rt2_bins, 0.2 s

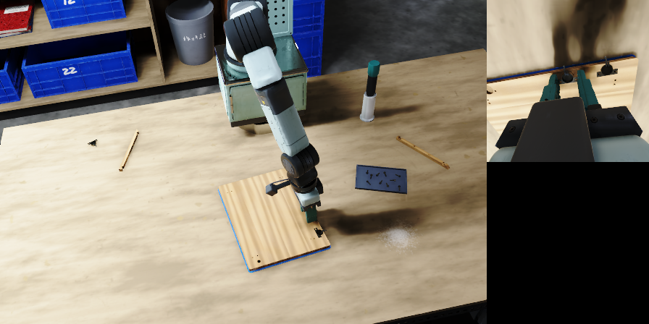R 468 31 27, -1 13 -99, 99 12 0, 33. Camera 1352 -247 1173, -70 9 -71, 18 98 -6

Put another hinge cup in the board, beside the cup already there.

0 128 128 127 118 128 128 193
